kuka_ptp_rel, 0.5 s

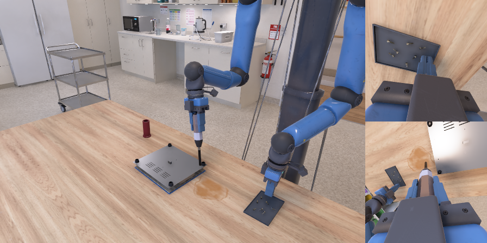R joints -6 -1 113 14 -103 11, 438 -126 238, 10 25 -96, 0 -97 -25, 33. L joints -11 -15 90 3 -74 -62, 318 157 37, 1 -5 -100, -96 -29 1, 2. Torso joints 832. Base. Camera 1034 516 694, -56 -70 -44, -78 63 0

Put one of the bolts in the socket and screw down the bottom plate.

R: GRIP(22.9)
L: PTP_REL {A1 0.04, A2 -1.24, A3 6.30, A4 -0.05, A5 -5.06, A6 0.20}
L: GRIP(0.2)
